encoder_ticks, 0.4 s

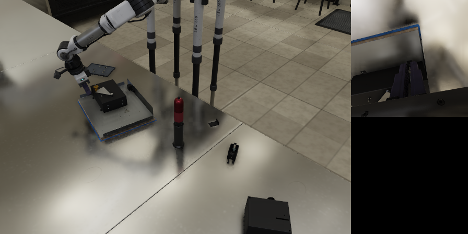R joints -30 104 122 96 69 68 -29, 707 -78 61, -20 8 -98, -43 -90 1, 6. Torso joints 674. Base. Camera 1429 884 856, -64 -42 -64, -55 83 0
1710,3236,3436,3144,2833,2821,1717,6,674,0,0,2048

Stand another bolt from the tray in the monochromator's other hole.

1714,3226,3444,3140,2843,2812,1715,0,674,0,0,2048
